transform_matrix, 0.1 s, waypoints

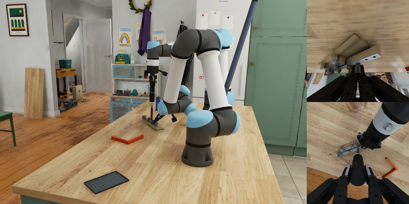R 412 6 257, 2 0 -100, -39 92 0, 33. L 380 33 52, 65 -2 -76, 3 100 0, 0. Camera -58 1540 522, 28 -94 -21, -96 -29 1
right matrix: -0.919 -0.394 0.017 0.412 -0.394 0.919 0.004 0.006 -0.017 -0.003 -1.000 0.257; gripper: 0.033
left matrix: -0.760 0.028 0.650 0.380 0.024 1.000 -0.015 0.033 -0.650 0.004 -0.760 0.052; gripper: 0.000

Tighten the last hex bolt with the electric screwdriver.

right matrix: -0.919 -0.393 0.010 0.412 -0.393 0.919 -0.005 0.006 -0.007 -0.008 -1.000 0.264; gripper: 0.023
left matrix: -0.766 0.025 0.642 0.380 0.015 1.000 -0.021 0.033 -0.642 -0.006 -0.767 0.052
